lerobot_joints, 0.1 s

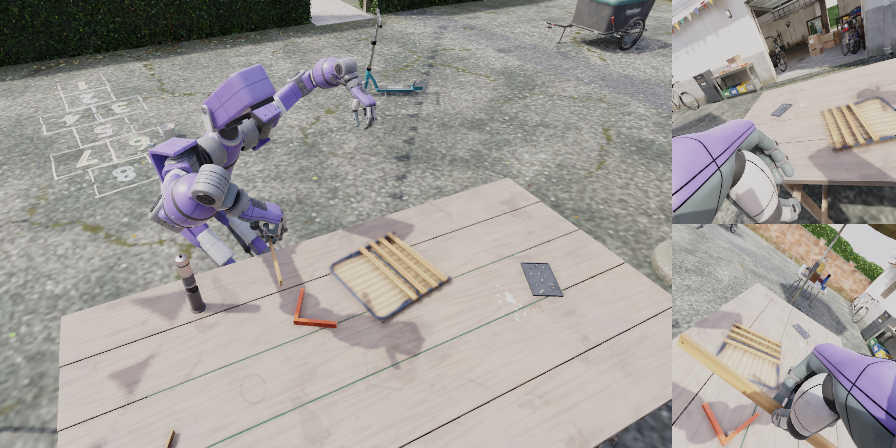R joints 135 49 -51 54 95 -105 -37, 579 -349 362, -1 0 -100, 63 78 0, 1, tips 16 42 123, 24 57 125, 6 57 125, -10 43 56. L joints 97 101 -33 110 109 -72 16, 431 392 311, 7 -23 -97, -99 8 -9, 24, tips 15 -27 124, 24 -66 125, 7 -67 125, -10 -40 66. Torso joints 308. Base. Camera 1140 -917 1063, -41 65 -64, 85 53 -1
{"right_j1.pos": 135.2, "right_j2.pos": 48.6, "right_j3.pos": -51.3, "right_j4.pos": 54.5, "right_j5.pos": 94.5, "right_j6.pos": -105.0, "right_j7.pos": -37.1, "right_grip.pos": 1, "right_thumb_x.pos": 16.5, "right_thumb_y.pos": 41.6, "right_thumb_z.pos": 123.1, "right_index_x.pos": 23.6, "right_index_y.pos": 57.4, "right_index_z.pos": 124.8, "right_middle_x.pos": 6.2, "right_middle_y.pos": 57.0, "right_middle_z.pos": 124.6, "right_ring_x.pos": -10.1, "right_ring_y.pos": 42.8, "right_ring_z.pos": 55.6, "left_j1.pos": 96.8, "left_j2.pos": 100.6, "left_j3.pos": -33.0, "left_j4.pos": 110.5, "left_j5.pos": 108.7, "left_j6.pos": -72.0, "left_j7.pos": 15.9, "left_grip.pos": 25, "left_thumb_x.pos": 14.9, "left_thumb_y.pos": -27.3, "left_thumb_z.pos": 123.8, "left_index_x.pos": 23.9, "left_index_y.pos": -66.1, "left_index_z.pos": 124.9, "left_middle_x.pos": 6.6, "left_middle_y.pos": -66.8, "left_middle_z.pos": 125.1, "left_ring_x.pos": -9.8, "left_ring_y.pos": -40.2, "left_ring_z.pos": 65.6, "t1.pos": 308.2, "forward.pos": 0.0, "left.pos": 0.0, "turn_left.pos": 0.0}

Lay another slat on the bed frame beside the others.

{"right_j1.pos": 135.1, "right_j2.pos": 48.9, "right_j3.pos": -51.2, "right_j4.pos": 54.5, "right_j5.pos": 94.7, "right_j6.pos": -105.0, "right_j7.pos": -37.3, "right_grip.pos": 0, "right_thumb_x.pos": 17.5, "right_thumb_y.pos": 52.8, "right_thumb_z.pos": 118.9, "right_index_x.pos": 22.5, "right_index_y.pos": 50.8, "right_index_z.pos": 122.5, "right_middle_x.pos": 5.8, "right_middle_y.pos": 51.4, "right_middle_z.pos": 122.1, "right_ring_x.pos": -10.1, "right_ring_y.pos": 42.0, "right_ring_z.pos": 56.1, "left_j1.pos": 96.9, "left_j2.pos": 100.5, "left_j3.pos": -32.6, "left_j4.pos": 110.9, "left_j5.pos": 108.5, "left_j6.pos": -72.2, "left_j7.pos": 16.5, "left_grip.pos": 25, "left_thumb_x.pos": 15.0, "left_thumb_y.pos": -27.1, "left_thumb_z.pos": 123.8, "left_index_x.pos": 23.9, "left_index_y.pos": -66.1, "left_index_z.pos": 124.9, "left_middle_x.pos": 6.6, "left_middle_y.pos": -66.9, "left_middle_z.pos": 125.1, "left_ring_x.pos": -9.9, "left_ring_y.pos": -40.2, "left_ring_z.pos": 65.6, "t1.pos": 308.3, "forward.pos": 6.3, "left.pos": 13.3, "turn_left.pos": 1.7}
